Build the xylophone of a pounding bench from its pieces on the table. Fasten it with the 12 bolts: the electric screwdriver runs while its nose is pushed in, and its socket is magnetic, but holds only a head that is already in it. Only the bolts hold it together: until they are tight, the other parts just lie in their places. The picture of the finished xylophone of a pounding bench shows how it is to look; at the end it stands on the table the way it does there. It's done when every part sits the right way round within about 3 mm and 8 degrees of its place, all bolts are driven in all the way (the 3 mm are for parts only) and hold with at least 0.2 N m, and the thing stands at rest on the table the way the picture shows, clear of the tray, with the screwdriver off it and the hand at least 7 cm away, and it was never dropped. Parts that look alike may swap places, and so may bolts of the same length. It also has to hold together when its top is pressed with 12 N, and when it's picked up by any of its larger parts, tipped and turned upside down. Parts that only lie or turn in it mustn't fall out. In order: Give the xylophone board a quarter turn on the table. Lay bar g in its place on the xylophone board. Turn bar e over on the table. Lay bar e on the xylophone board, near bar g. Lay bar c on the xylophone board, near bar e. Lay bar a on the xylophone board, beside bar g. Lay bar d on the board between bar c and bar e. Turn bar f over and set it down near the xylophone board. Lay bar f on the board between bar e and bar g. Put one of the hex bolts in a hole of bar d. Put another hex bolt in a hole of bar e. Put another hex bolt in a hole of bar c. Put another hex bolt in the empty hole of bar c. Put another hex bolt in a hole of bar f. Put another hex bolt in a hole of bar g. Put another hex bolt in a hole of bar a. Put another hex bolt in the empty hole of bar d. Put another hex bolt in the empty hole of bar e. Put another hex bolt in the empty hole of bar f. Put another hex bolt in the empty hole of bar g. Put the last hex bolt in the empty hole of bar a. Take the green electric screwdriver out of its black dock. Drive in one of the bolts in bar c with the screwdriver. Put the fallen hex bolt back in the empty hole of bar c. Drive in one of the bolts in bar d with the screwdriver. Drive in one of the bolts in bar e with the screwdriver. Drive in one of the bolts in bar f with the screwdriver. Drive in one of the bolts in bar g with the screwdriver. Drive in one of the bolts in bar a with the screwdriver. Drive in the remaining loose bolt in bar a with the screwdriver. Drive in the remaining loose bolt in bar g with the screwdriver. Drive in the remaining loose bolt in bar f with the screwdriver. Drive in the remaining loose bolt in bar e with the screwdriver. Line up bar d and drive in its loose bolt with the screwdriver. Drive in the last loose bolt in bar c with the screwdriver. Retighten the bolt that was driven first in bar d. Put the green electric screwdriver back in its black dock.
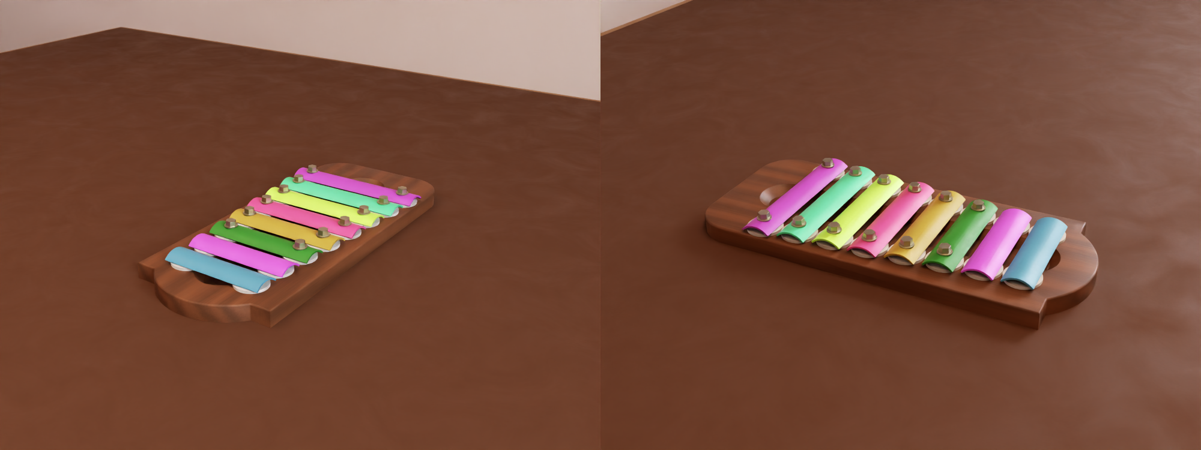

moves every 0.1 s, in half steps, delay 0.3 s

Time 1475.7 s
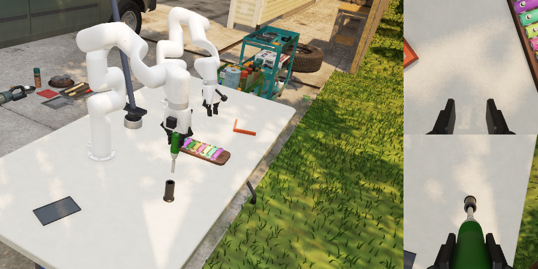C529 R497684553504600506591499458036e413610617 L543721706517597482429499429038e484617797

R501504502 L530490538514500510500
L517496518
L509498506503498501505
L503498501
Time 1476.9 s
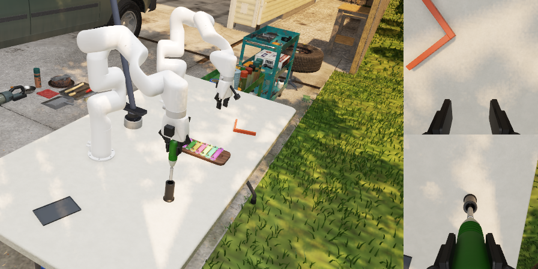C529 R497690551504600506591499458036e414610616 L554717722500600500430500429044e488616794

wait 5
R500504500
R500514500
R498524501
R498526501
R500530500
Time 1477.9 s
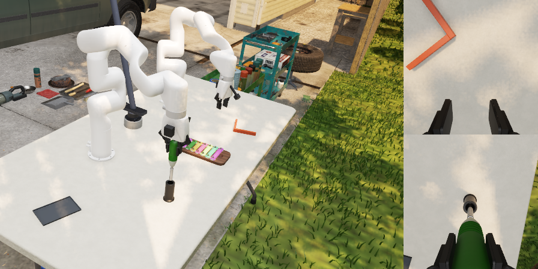C529 R497691551504600506591499458036e414610615 L554717722500600500430500429045e487616794

R500540500
R500546500
R500552500
R500554500
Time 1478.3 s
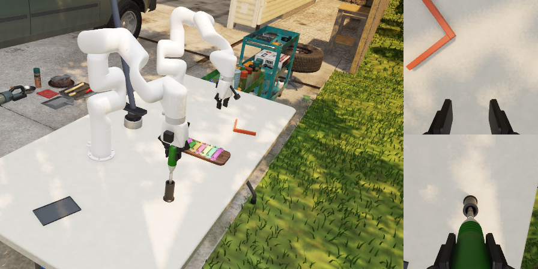C529 R497698551503600506591499458036e415610615 L554717722500600500430500429045e487616794

R500552500
R500538500
R500522500
R500510500
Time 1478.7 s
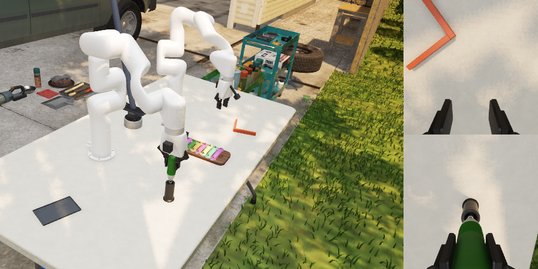C529 R497709551503600506591499458036e418610612 L554717722500600500430500429045e487616794

R500508500
R500504500
hold
hold
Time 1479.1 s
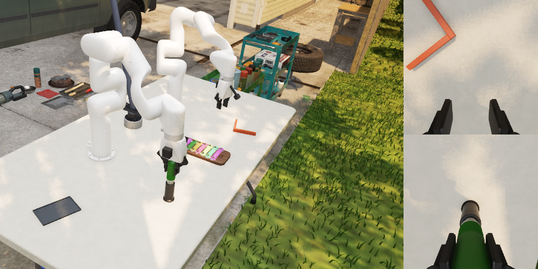C529 R497714551504600506591499458036e420611610 L554717722500600500430500429045e487616794

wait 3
R500504500500500500526
hold
hold
R498502501
hold
hold
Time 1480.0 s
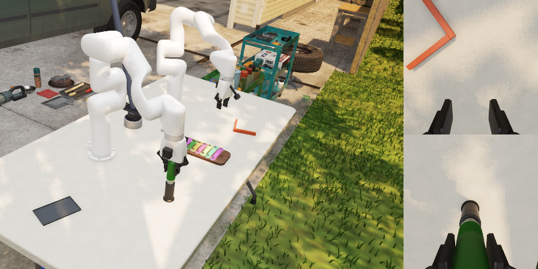C529 R497714551503600506591500458042e420611610 L554717722500600500430500429045e487616794

R500496500
R500484500
R500466500
R502448499
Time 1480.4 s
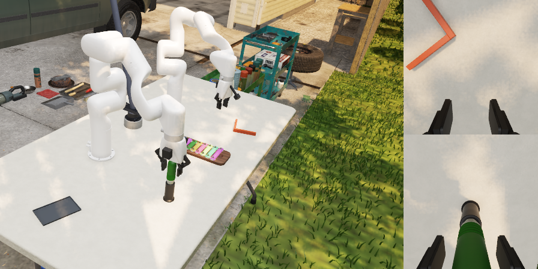C529 R497715551503600506591499458062e420611610 L554717722500600500430500429045e487616794

R500438500
R500434500
R498438501
R500450500
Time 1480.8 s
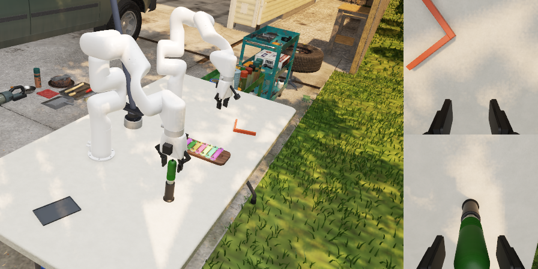C529 R497708551504600506591499458062e418610612 L554717722500600500430500429045e488616794

R500464500
R498484501
hold
hold
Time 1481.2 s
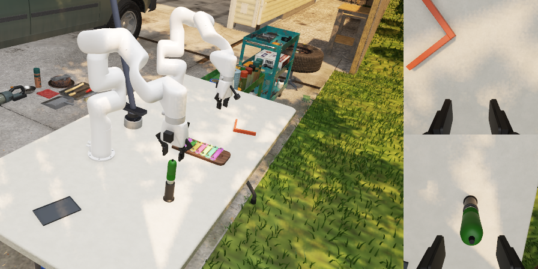C529 R497696551504600505591499458062e415610615 L554717722500600500430500429045e488616794

hold
hold
hold
hold
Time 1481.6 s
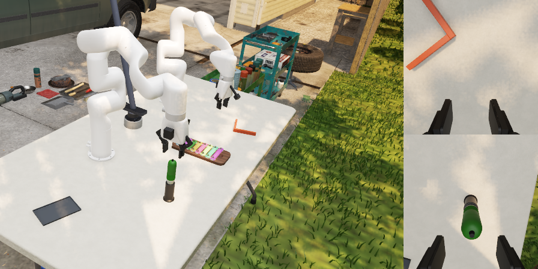C529 R496693551503600506591499458062e414610615 L554717722500600500430500429045e488616794

hold
hold
hold
hold
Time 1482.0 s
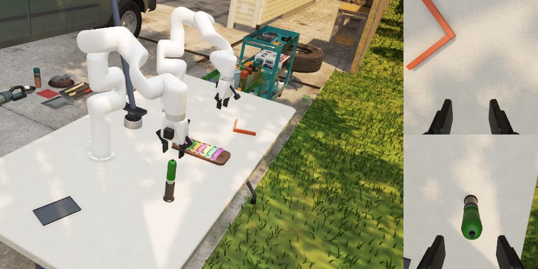C529 R496694551503600506591499458062e414610615 L554717722500600500430500429045e487616794

hold
hold
hold
hold
